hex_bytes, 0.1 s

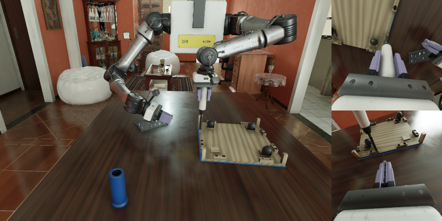R 17 381 809, 92 35 -18, -19 0 -98, 2. L 165 284 829, 0 100 -2, -100 0 1, 30. Base. Camera 466, 0 39 92, 100 -1 0

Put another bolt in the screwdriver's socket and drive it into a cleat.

800800800800800800FEB800800800800800800FCF800800800
